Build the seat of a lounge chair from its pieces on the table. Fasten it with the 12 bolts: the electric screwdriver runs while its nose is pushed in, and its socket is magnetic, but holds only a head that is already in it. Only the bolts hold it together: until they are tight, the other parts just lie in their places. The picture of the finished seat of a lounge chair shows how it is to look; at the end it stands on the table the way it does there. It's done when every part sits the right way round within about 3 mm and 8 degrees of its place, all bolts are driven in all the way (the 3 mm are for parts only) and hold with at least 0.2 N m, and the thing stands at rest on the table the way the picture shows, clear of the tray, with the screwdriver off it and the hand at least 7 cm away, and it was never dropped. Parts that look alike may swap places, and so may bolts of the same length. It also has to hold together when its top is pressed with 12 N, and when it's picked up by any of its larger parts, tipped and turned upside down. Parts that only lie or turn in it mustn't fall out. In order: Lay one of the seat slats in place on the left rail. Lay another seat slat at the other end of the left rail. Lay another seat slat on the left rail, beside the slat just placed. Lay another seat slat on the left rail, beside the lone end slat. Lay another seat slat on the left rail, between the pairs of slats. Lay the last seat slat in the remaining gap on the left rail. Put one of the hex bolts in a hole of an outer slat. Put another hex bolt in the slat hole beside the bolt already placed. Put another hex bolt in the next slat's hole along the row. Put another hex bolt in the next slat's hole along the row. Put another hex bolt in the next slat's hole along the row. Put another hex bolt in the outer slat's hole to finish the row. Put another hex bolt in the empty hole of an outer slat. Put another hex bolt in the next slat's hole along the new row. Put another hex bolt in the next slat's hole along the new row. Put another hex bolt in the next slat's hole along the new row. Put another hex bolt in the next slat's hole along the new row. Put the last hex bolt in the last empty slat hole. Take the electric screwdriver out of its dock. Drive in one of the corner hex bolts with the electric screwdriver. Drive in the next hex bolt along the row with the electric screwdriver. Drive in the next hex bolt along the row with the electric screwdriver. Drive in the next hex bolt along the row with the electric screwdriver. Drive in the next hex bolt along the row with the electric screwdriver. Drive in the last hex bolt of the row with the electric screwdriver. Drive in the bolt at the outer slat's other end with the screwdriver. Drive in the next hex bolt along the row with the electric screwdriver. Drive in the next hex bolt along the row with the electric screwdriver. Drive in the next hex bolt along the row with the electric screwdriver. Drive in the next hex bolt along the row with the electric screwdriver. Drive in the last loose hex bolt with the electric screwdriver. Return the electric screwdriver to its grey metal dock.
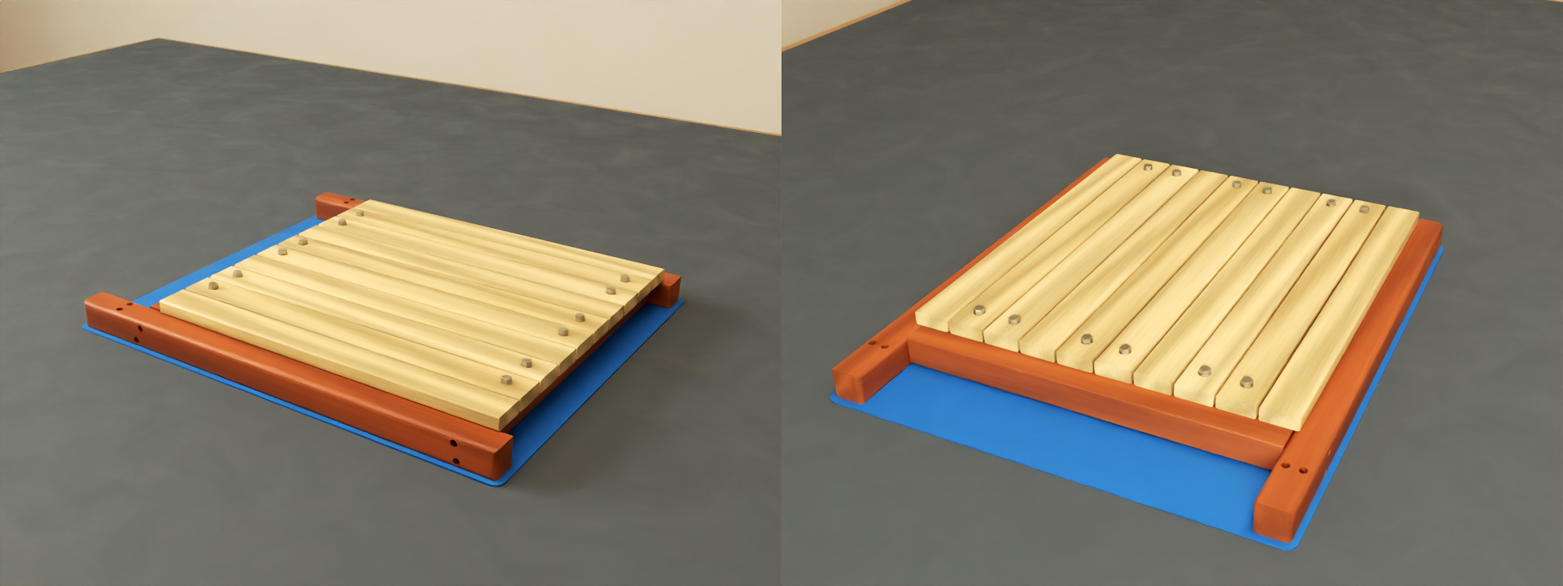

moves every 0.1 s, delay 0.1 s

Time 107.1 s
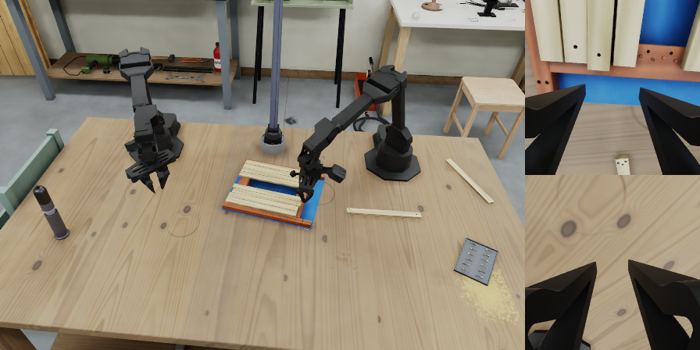C541 R408715479493600500428495430028 L530735492499600496535504594046

R480490493498504500500
R490491494 L492492498498500502500
R496492494
hold
hold
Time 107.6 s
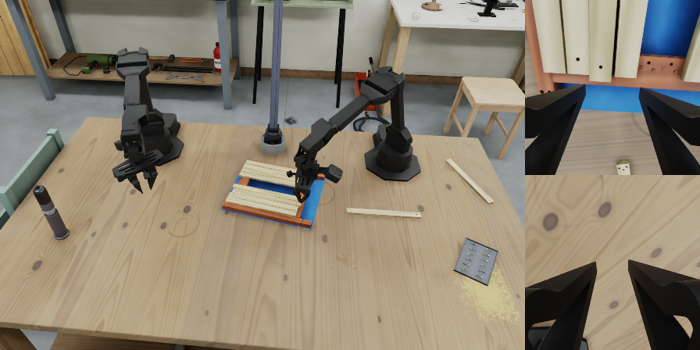C541 R403715478493600501426495433028 L529736492499600496535504594046

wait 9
L494493499499500502482
L498493497
L504494495498500503467
L508503494499500502500
L511514493500500501500
